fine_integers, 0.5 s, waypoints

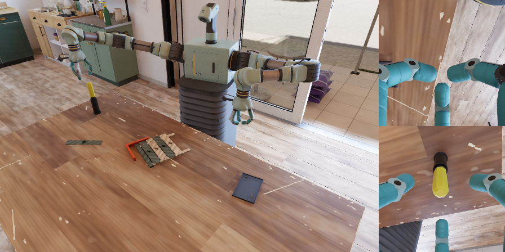R 391 -686 277, 0 0 -100, -86 -51 0, 73, tips 0 -44 147, 38 22 147, -39 22 146. L 369 294 174, 0 0 -100, -88 -47 0, 15, tips 0 15 132, 13 -8 133, -14 -8 133. Base. Camera 1374 533 844, -74 -38 -56, -44 90 -3
39110,-68580,27693,-27278,15575,24,7250,0,-4431,14698,3791,2203,14679,-3859,2234,14637,36875,29398,17353,26907,-16202,76,1491,0,1530,13231,1342,-758,13261,-1372,-755,13285,0,0,0

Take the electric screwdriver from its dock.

36553,-66882,16516,-27179,15521,-150,6544,0,-4187,14648,3545,2056,14629,-3517,2039,14587,36876,29388,17354,26908,-16203,78,1491,0,1529,13231,1342,-758,13261,-1371,-756,13285,-1,-12,0
